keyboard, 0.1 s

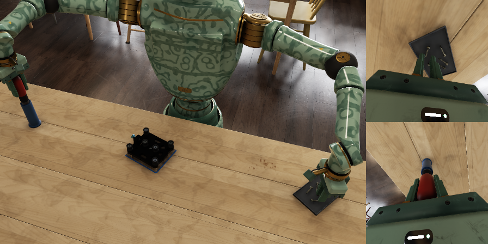R -579 743 898, 0 100 0, -46 0 -89, 34. L 458 878 555, 1 100 0, 1 0 100, 15. Base. Camera 917, 1 71 71, 100 -2 0

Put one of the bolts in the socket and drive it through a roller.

R> x34 L> a1 f5 x4
